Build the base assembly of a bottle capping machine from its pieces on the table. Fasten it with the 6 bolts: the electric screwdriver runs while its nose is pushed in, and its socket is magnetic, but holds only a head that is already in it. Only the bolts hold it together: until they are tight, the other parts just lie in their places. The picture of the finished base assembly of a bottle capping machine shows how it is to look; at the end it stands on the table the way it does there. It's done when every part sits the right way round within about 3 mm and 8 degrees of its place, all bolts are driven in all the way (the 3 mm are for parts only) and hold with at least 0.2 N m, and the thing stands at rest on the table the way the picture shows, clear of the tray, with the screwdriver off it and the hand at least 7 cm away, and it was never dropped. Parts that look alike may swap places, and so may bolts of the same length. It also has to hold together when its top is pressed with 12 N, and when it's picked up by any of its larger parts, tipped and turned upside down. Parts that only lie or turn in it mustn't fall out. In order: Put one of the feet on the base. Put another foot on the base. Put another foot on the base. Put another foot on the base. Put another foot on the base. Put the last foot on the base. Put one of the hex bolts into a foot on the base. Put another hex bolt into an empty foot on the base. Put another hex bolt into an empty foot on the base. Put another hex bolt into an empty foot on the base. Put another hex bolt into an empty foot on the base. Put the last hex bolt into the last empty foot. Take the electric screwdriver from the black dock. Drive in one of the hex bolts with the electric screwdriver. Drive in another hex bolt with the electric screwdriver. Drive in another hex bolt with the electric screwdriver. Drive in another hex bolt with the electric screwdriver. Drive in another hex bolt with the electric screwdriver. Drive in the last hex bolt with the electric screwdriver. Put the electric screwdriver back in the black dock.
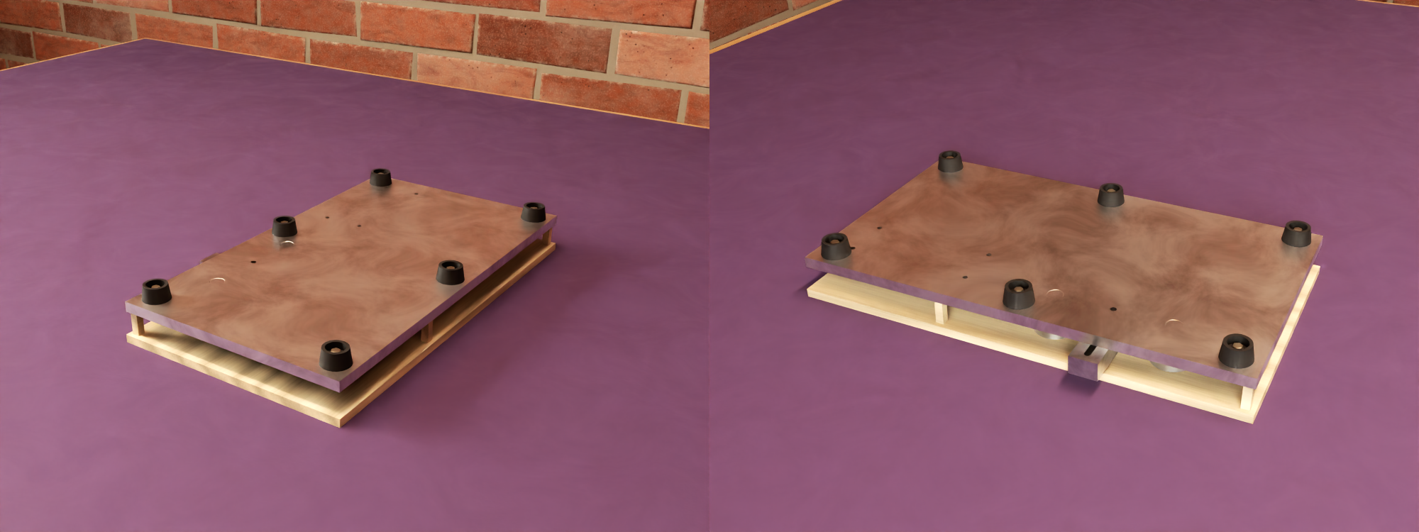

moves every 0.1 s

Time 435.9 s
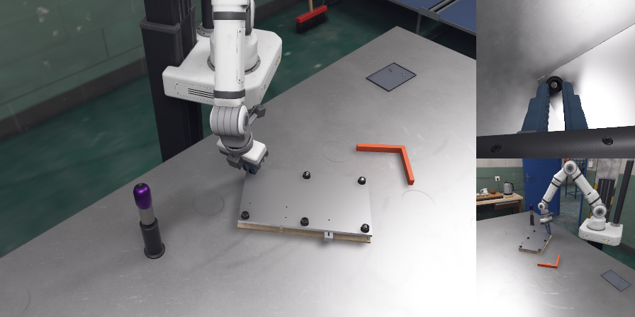C546 R507715455526594520582489443013e497584487

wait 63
R500499500
R500497500
R500494500
R504487504499500501500
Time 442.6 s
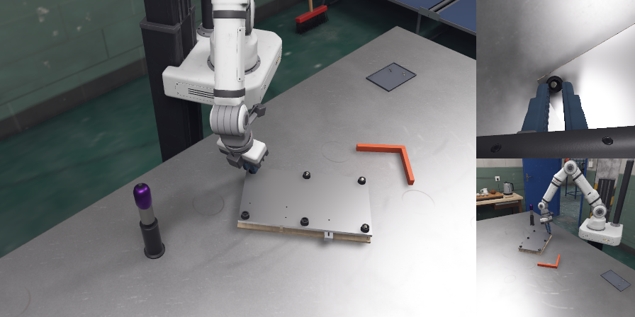C546 R507714455526594520582490443013e497583488

R509480508498499502500
R518477516495498503500
R527479522493497504500
R534483530492496505500
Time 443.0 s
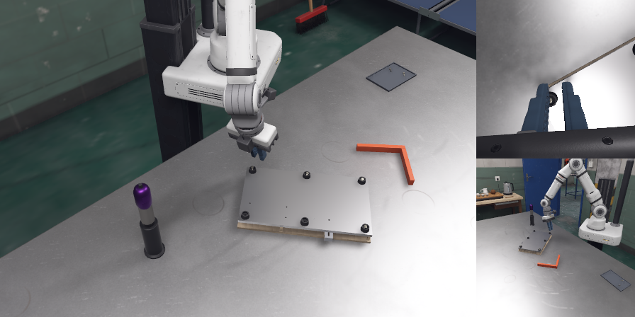C546 R514706460522596515583489446013e502576499

R538487533491496506500
R539492536490496506500
R539494537490496506500
R538494537490496506500
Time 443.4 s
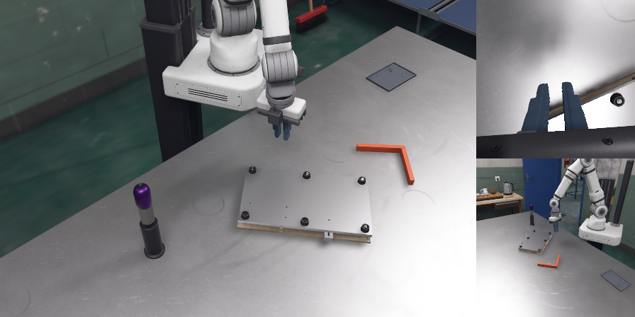C546 R527703473514599505587490451013e510568515

R537494535490496505500
R537495535490496505500
R537496536490496505500
R538498536490496505500
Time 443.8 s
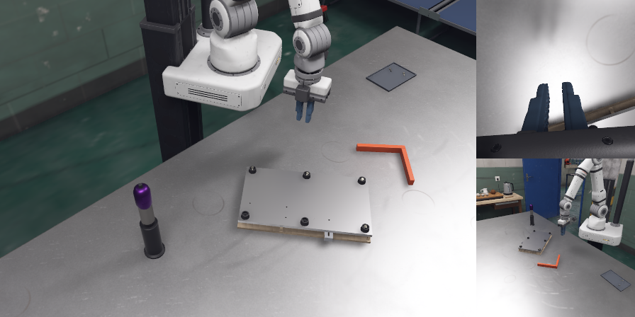C546 R544701489505599489590490458013e516565529

R538498535489496504500
R539498534489496504500
R540498534490497505500
R541500534490497505500
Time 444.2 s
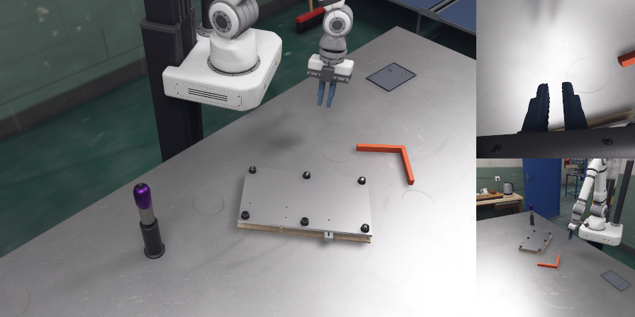C546 R560700503500597474593491465013e523564537

R540502534489496504500
R540502535489496504500
R540501535489496504500
R540502535489496504500
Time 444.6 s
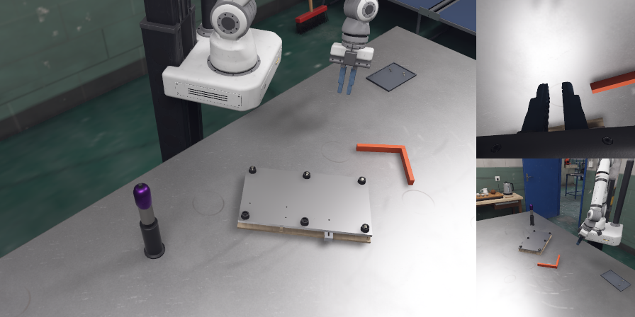C546 R576701517496591460595491471013e535567545

R538502536489496504500
R538503537489497504500
R539503537489497503500
R540504537489496503500
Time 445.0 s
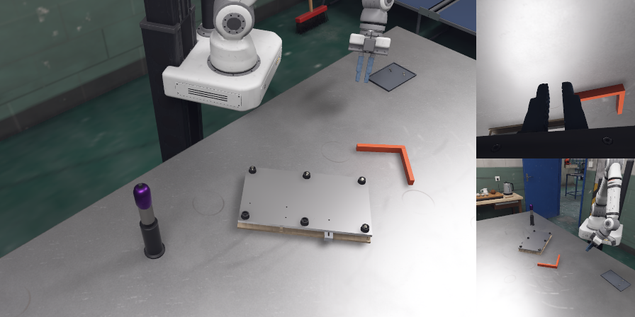C546 R591702531493584446597493477013e549574555

R540503536489496503500
R540505536489496503500
R540507535489496503500
R540508535488496503500
